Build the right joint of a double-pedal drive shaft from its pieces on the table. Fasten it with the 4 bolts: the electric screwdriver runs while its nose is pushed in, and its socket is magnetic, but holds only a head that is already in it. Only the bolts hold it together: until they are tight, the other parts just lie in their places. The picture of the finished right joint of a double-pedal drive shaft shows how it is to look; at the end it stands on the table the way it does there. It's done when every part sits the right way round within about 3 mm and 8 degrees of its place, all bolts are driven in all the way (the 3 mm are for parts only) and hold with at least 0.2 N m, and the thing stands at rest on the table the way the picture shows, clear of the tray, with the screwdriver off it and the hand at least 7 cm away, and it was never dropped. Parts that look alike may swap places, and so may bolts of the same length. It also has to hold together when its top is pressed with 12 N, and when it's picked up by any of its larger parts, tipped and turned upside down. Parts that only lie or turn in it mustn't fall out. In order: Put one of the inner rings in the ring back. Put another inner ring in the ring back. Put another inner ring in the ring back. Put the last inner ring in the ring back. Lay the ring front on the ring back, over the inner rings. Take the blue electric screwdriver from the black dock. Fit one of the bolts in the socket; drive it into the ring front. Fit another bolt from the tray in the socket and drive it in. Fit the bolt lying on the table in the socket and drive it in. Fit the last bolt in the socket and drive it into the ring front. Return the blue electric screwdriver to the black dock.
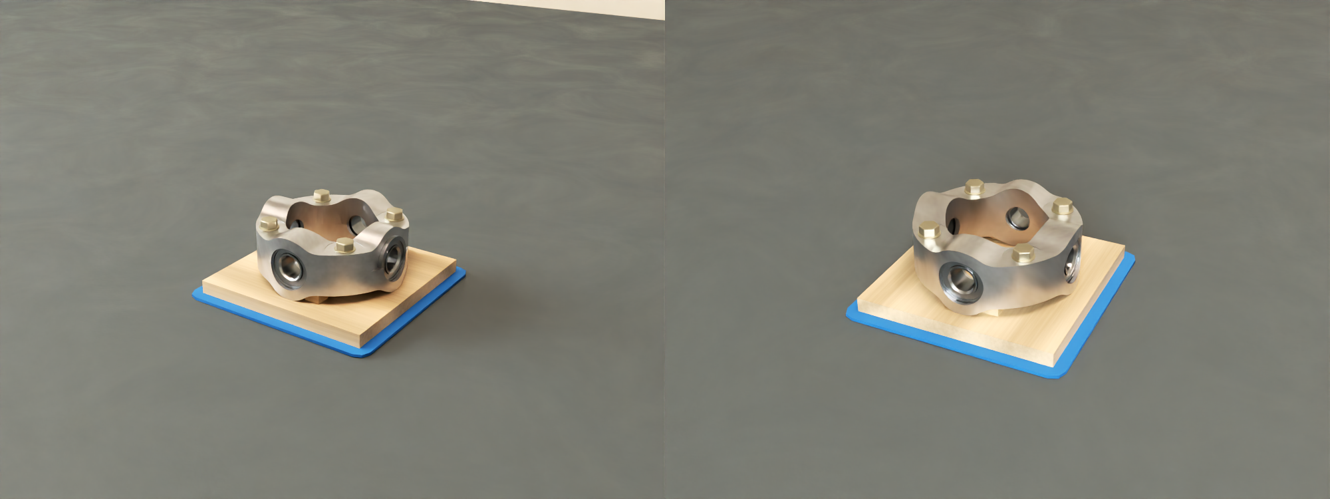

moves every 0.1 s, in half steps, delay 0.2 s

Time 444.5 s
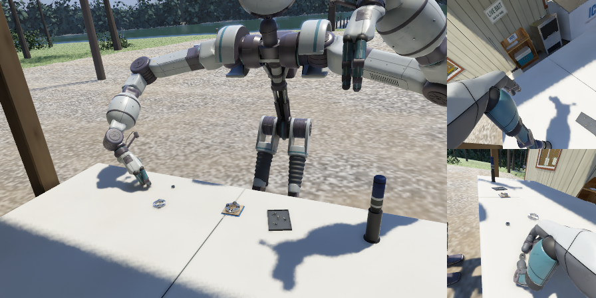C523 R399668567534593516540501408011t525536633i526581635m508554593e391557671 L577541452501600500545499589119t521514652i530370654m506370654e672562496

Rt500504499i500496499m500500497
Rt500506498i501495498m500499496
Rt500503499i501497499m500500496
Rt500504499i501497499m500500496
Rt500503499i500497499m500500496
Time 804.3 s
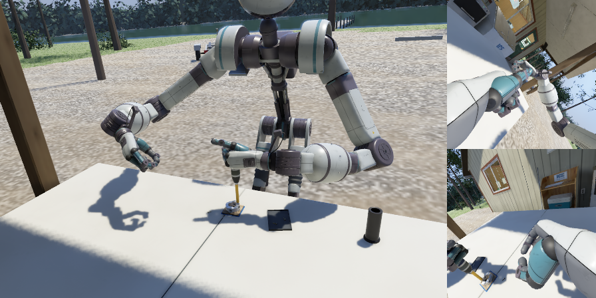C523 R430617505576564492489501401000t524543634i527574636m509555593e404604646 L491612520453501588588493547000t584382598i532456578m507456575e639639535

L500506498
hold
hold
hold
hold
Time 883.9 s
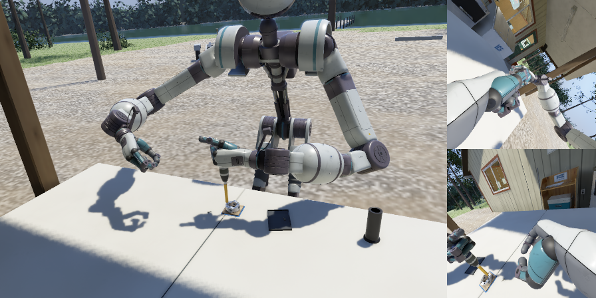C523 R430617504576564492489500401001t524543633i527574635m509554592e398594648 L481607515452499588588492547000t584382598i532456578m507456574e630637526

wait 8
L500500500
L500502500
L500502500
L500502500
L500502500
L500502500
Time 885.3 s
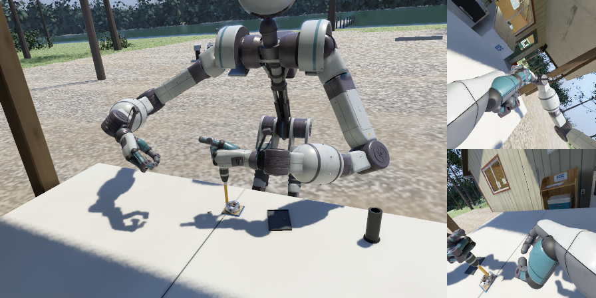C523 R430617504576564492489500401001t524543633i527574635m509554592e398594648 L481608515452499588588492547000t584382598i532456578m507456574e630637527

hold
L500500500
hold
L500502500
hold
L500502500
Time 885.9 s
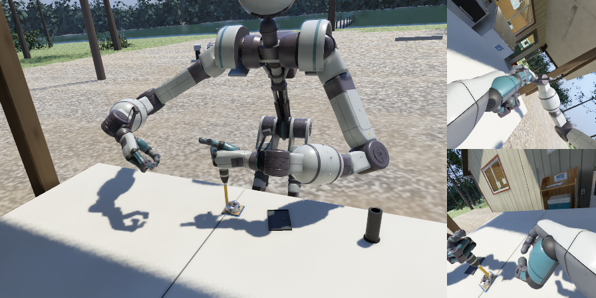C523 R430617504576564492489500401001t524543633i527574635m509554592e398594648 L481608515452499588588492547000t584382598i532456578m507456574e630637527

hold
L502502500
hold
L502502500
L500502500
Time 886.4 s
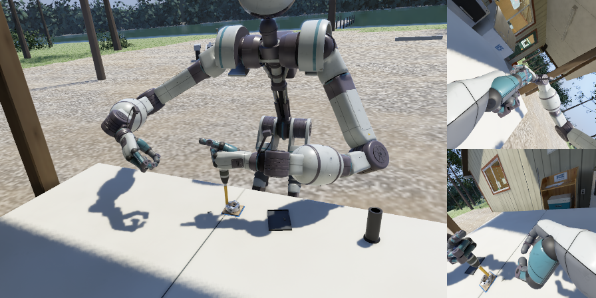C523 R430617504576564492489500401001t524543633i527574635m509554592e398594648 L481609515452499588588492547000t584382598i532456578m507456574e630638527

hold
hold
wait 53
L500502500
L500506500
L502508500
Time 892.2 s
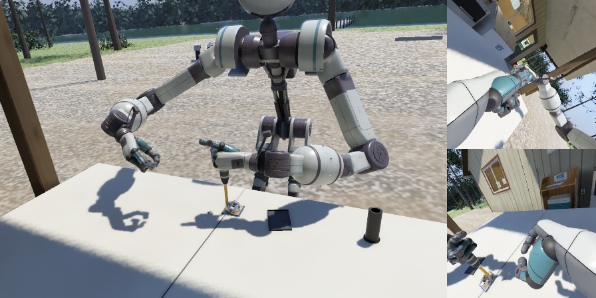C523 R430617504576564492489500401001t524543633i527574635m509554592e398594648 L481610515452499588588492547000t584382598i532456578m507456574e630638528

L502508500
L500510502
L500512502
L500510500
hold
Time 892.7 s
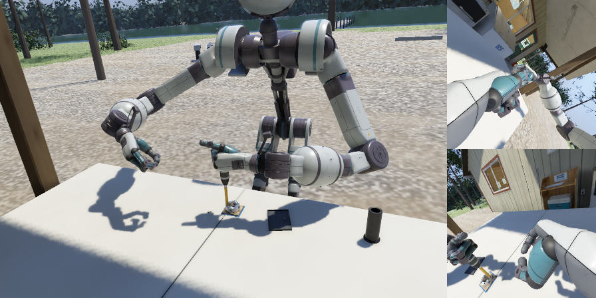C523 R430617504576564492489500401001t524543633i527574635m509554592e398594648 L481611515452500588588493547000t584382598i532456578m507456574e630638528

L498506498
hold
L500506500
hold
hold
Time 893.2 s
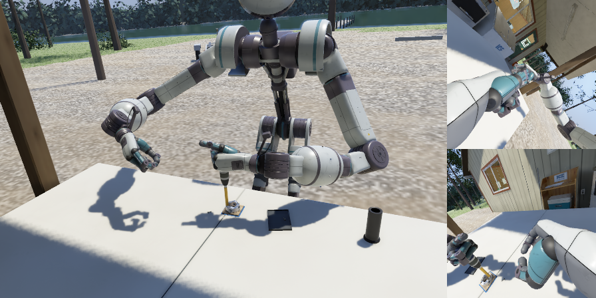C523 R430617504576564492489500401001t524543633i527574635m509554592e398594648 L481612515452501588588493548000t584382598i532456578m507456574e630638528

L502506498
hold
hold
L500508500
hold
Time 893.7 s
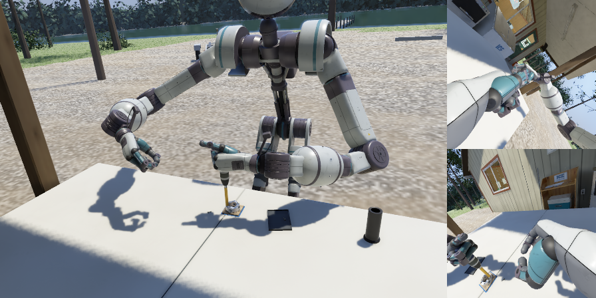C523 R430617504576564492489500401001t524543633i527574635m509554592e398594648 L481612515452501588588493548000t584382598i532456578m507456574e631638528

hold
hold
hold
hold
L500508498
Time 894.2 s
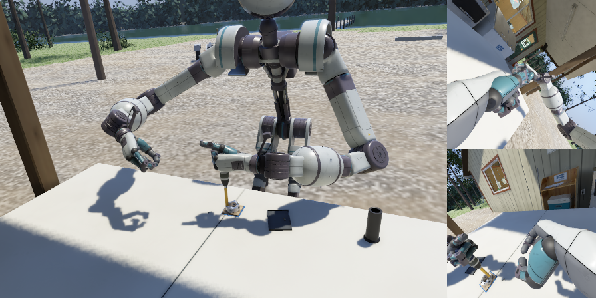C523 R430617504576564492489500401001t524543633i527574635m509554592e398594648 L481612516452501588588493548000t584382598i532456578m507456574e631638528

hold
hold
hold
hold
hold
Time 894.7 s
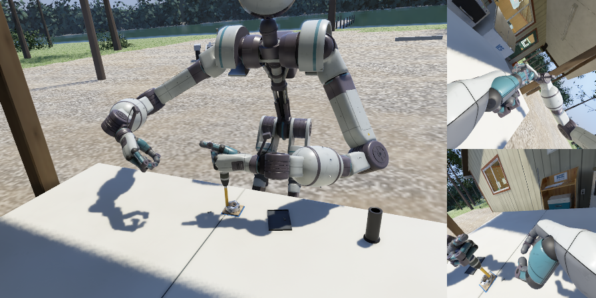C523 R430617504576564492489500401001t524543633i527574635m509554592e398594648 L481612515452501588588493548000t584382598i532456578m507456574e630638528

hold
L500506498
hold
L500508498
hold
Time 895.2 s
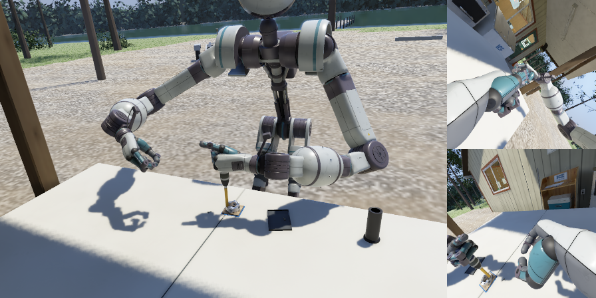C523 R430617504576564492489500401001t524543633i527574635m509554592e398594648 L481612515452501588588493548000t584382598i532456578m507456574e630638528

L500508500
hold
L500506498
hold
hold
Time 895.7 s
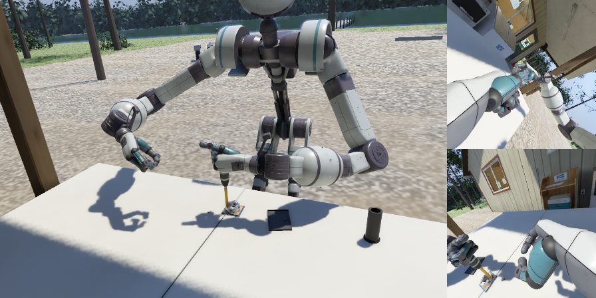C523 R430617504576564492489500401001t524543633i527574635m509554592e398594648 L481613515452501588588493548000t584382598i532456578m507456574e630638528

hold
hold
L500508498
hold
L500508500
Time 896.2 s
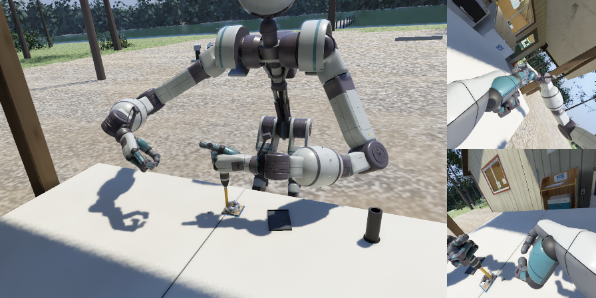C523 R430617504576564492489500401001t524543633i527574635m509554592e398594648 L481613515452501588588493548000t584382598i532456578m507456574e630638528

hold
hold
hold
hold
hold
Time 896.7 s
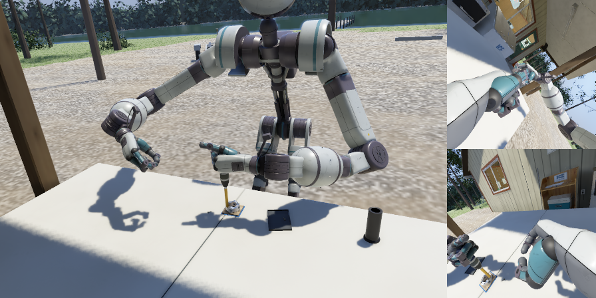C523 R430617504576564492489500401001t524543633i527574635m509554592e398594648 L481613515452501588588493548000t584382598i532456578m507456575e630638528

hold
hold
hold
hold
hold
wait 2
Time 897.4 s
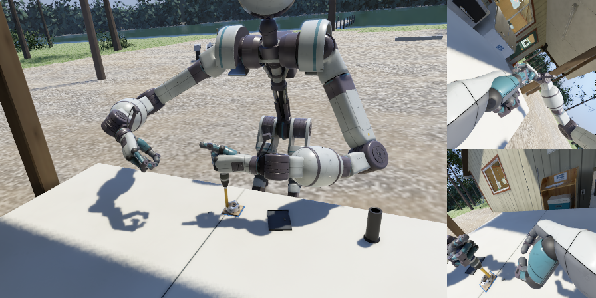C523 R430617504576564492489500401001t524543633i527574635m509554592e398594648 L481613515452501588588493548000t584382598i532456578m507456575e630638528

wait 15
L500504498
L500498498
L497500505498500498500
L491508518489500496500e504492487
L484516531482502491500
L479520537478502487500
L477524538476500487500
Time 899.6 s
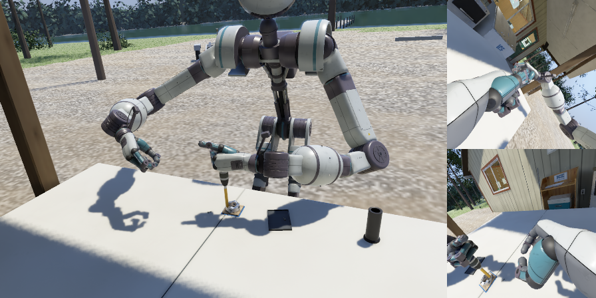C523 R430617504576564492489500401001t524543633i527574635m509554592e398594648 L480613517452505588587493548000t584382598i532456578m507456575e631637527

L477526536476500487500
L481526533478500487500
L486522528480500491500
L491516520487500494500
L495504509493500497500
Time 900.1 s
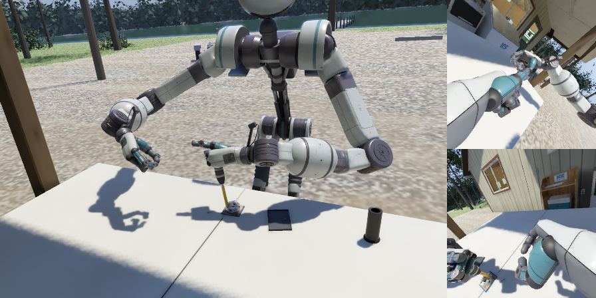C523 R430617504576564492489500401001t524543633i527574635m509554592e398594648 L474621528455531584587493549000t584382598i532456578m507456574e629633520

L498494502
L500488502
L499480504
L497472509
L495472507
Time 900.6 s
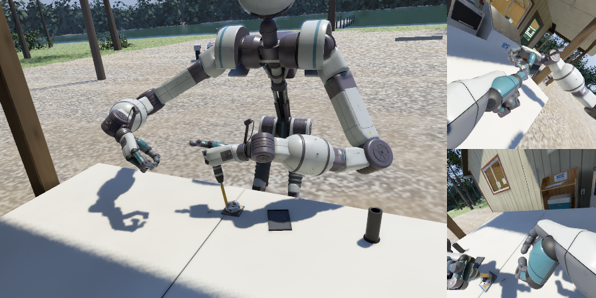C523 R430617504576564492489500401001t524543633i527574635m509554592e398594648 L473621530456535583587493549000t584382598i532456578m507456574e628632519

L496484503
hold
hold
hold
hold
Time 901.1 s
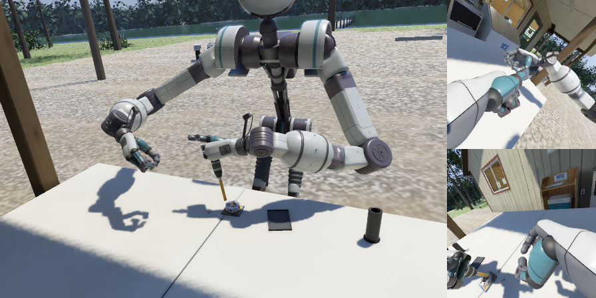C523 R430617504576564492489500401001t524543633i527574635m509554592e398594648 L472616531456535583587493549000t584382598i532456578m507456574e627632517

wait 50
R505496503497484505500t500501500 L502484500
R511490506492462511500i500499500m500500498e500506458 L504464499500500500500
R515484506488450516500m500500496 L510444484502500502500
R517480504488446516500t500501500 L521430464505500503500
R517480506488444516500i500499500m500500497 L533424451505500503500
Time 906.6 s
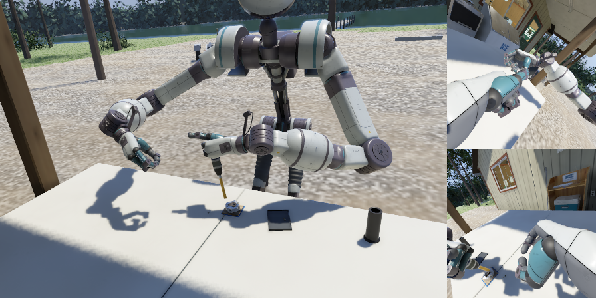C523 R431617505574567500502497400000t525544633i527574635m509555592e398595644 L472613531456534583587493549000t584382598i532456578m507456574e627631517

R517482506488444516500t500500501m500500504 L539422448505500503500
R519482507489446518500 L542424443507500503500
R522482509489446518500 L543428437507500503500e524466472
R522480511488444516500 L543428435507502503500
R522482509488444516500 L543426437507502503500
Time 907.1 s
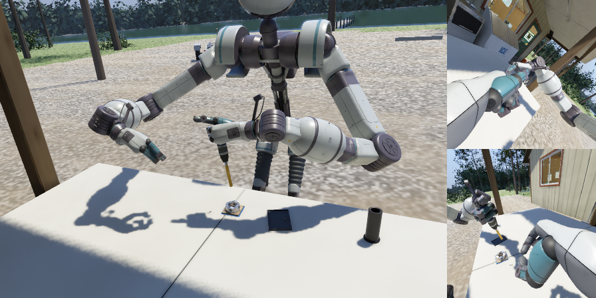C523 R435612508554580525554489417000t525544634i527573635m509554592e399596623 L482591517454527585587493549000t584382598i532456578m507456574e633622508

R522484509489444518500 L541426435507500505500
R522484511489444518500e503480439 L540428431507500505500
R522484511489444518500 L542434429509502505500
R520484511488444516500e495460452 L544436429509502505500
R522486511488444516500e482436462 L544438431509500505500
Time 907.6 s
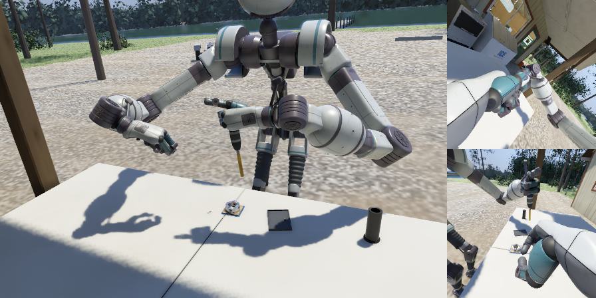C523 R439609511528589535587492451000t525544634i527572635m509555593e400593609 L492574501453520586587493549000t584382598i532456578m507456574e636616504

R522488515488446516500e475420469 L544434431507500503500
R535490519490446512500e481422468 L546436432507500503500
R548486521492444503500e488426463 L550438430509500505500
R558488520496442499500e494430458 L550444430509500505500
R560494519498444498500e499432454 L548448430507502503500
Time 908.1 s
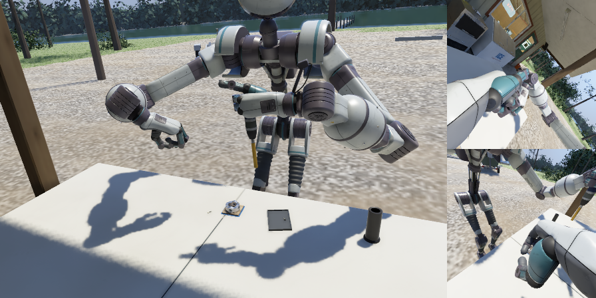C523 R445606515498595531600503500000t525544634i527572635m509555593e396577600 L504556482453510587587493548000t584382598i532456578m507456574e637609499

R559496515498444498500e504430447 L541452437507502503500
R558498511498442498500e509426440 L533460449505500503500
R569498500498442498500e523426424 L525472462502500502500
R580496484500444498500e539436409 L518480471502500502500
R574516471500444498500e552448403 L509488482
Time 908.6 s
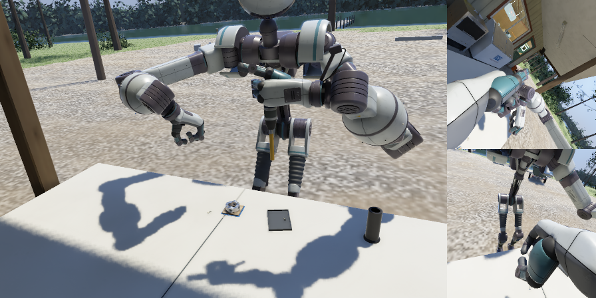C523 R459605519483596522586503551000t525544634i527572635m509555593e396558587 L516543465453501588588493547000t584382598i532456578m507456574e637603494

R557544463500444498500e555458407
R535558464500444498500e554454417
R520566475500444498500e552448429
R509570480498444498500e546464445
R502582488498444498500e543482451
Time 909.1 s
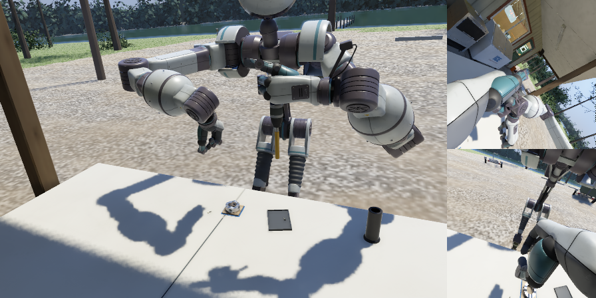C523 R475613512476596511548502588000t525544634i527572635m509555593e409544562 L518540460453499588588492547000t584382598i532456578m507456574e636602493

R500586488498444498500e540496458
R500582486498442500500 L500498500
R500582484498442500500e532526469
R498586484498442500500
R496578484498444498500e525526480
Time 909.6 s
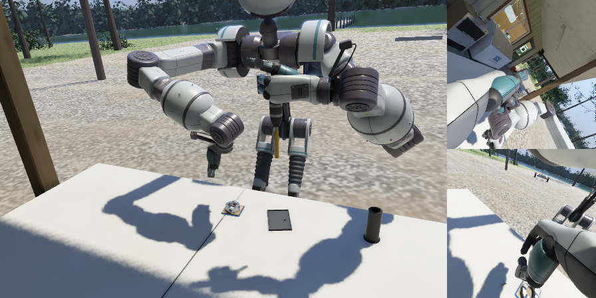C523 R476636506475597496491502600000t525544634i527572635m509555593e423542548 L518540460453499588588493547000t584382598i532456578m507456574e636602493

R498572486498444498500
R500568490498454500500
R505568493498470500500
R503554491498484500500
R501542496e511520492
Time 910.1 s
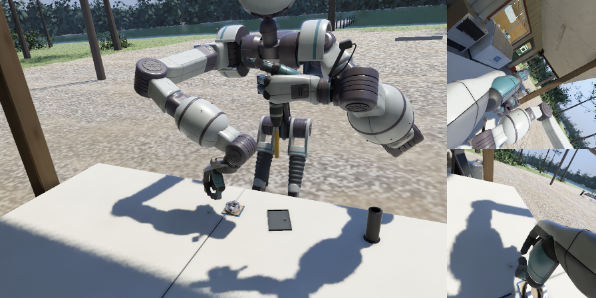C523 R475655502481597486449502586000t525544634i527572635m509555593e428548544 L518540461453500588588493547000t584382598i532456578m507456574e636602493

R502526498
hold
hold
hold
hold
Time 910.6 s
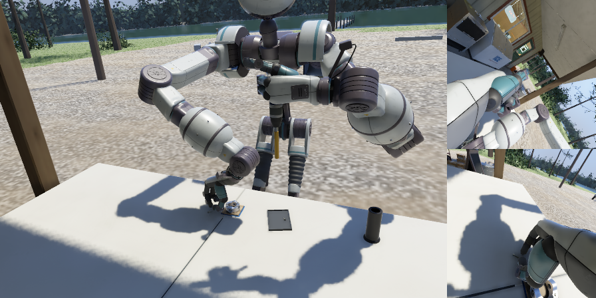C523 R476665500481597485443502582000t525544634i527572635m509555593e431553542 L518540460453499588588493547000t584382598i532456578m507456574e636602493

hold
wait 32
R498500500
R489502494498504498500
R482504489498506498500
R487510492500506498500
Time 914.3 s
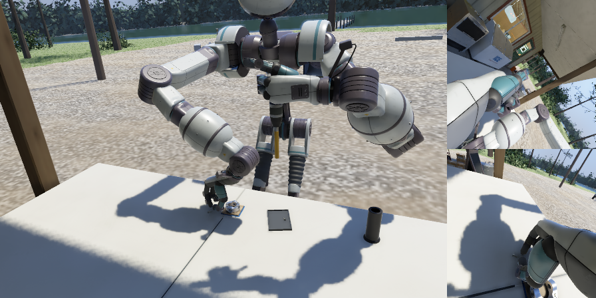C523 R476665500482597484443503582000t525544634i527572635m509555593e430553542 L518540460453499588588493547000t584382598i532456578m507456574e636602493

R497514496
R500514498
R500510500
R500512502
R500512500
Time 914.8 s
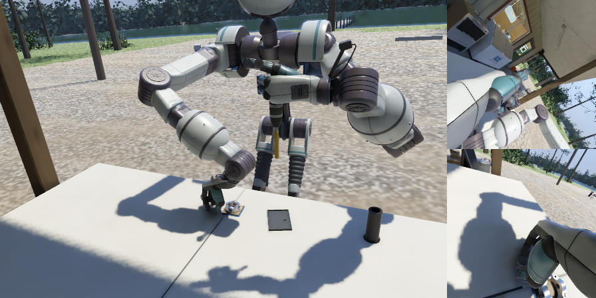C523 R473668498482597484446504584000t525544634i527572635m509555593e430555543 L518540460453499588588493547000t584382598i532456578m507456574e636602493

Rt499499500
R498510502i500501501
Rt499501500i500499500m500500499
Rt499503499i500497499m500499496
Rt500504499
Rm500500496
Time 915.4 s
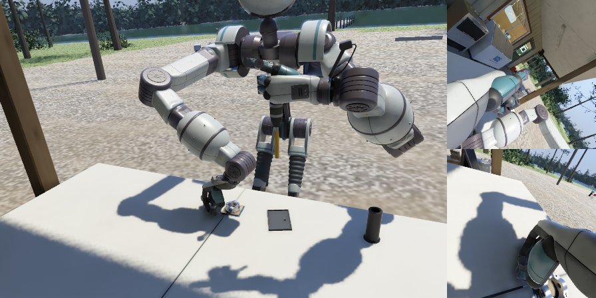C523 R473668498482597484446504584000t525544632i527572634m509555592e430555543 L518540461453499588588493547000t584382598i532456578m507456574e636602493

Rm500500496
Ri500499500m500500496
Ri500499501m500500496
Rm500500496
Rt500501501i500499501m500500496
